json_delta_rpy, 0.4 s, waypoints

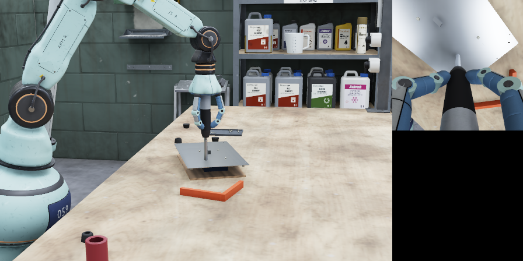R 411 207 913, 0 -2 -100, 58 -82 2, 24, tips 0 -19 146, 18 10 145, -17 10 146. Base. Camera 685 -1395 1244, -18 96 -21, 98 18 -1

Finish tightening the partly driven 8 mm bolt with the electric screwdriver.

{"arm": {"position": {"x": 0.0, "y": 0.0, "z": -3.8}, "rotation": {"roll": -0.1, "pitch": 0.5, "yaw": -0.5}, "grip": 0.06, "thumb": {"thumb_x": -1.0, "thumb_y": 24.8, "thumb_z": -13.9}, "index": {"index_x": -35.2, "index_y": -15.8, "index_z": -25.9}, "middle": {"middle_x": 34.8, "middle_y": -18.3, "middle_z": -27.8}}, "base": {"forward": 0.0, "left": -0.5, "turn_left": 0.0}}
